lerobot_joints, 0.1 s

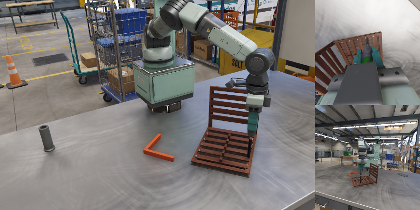R joints 18 62 41 72 -42 61 -10, 602 11 171, 0 0 -100, 62 -78 0, 30. Camera 1164 -625 656, -80 40 -44, 47 88 -6
{"j1.pos": 17.8, "j2.pos": 61.9, "j3.pos": 41.4, "j4.pos": 72.1, "j5.pos": -41.8, "j6.pos": 60.7, "j7.pos": -10.1, "grip.pos": 32}

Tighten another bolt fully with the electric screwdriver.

{"j1.pos": 17.5, "j2.pos": 61.5, "j3.pos": 41.4, "j4.pos": 73.0, "j5.pos": -41.8, "j6.pos": 60.2, "j7.pos": -9.4, "grip.pos": 0}
